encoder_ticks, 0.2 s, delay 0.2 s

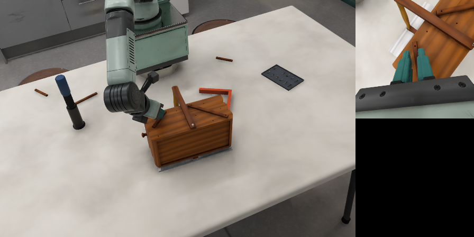R joints 21 60 -1 67 17 88 22, 485 -152 188, -40 47 -79, 77 64 0, 16. Camera 1240 -337 920, -67 22 -70, 38 92 -8
2288,2732,2038,2811,2245,3045,2299,16

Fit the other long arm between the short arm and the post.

2331,2567,2005,3066,2235,2894,2252,46
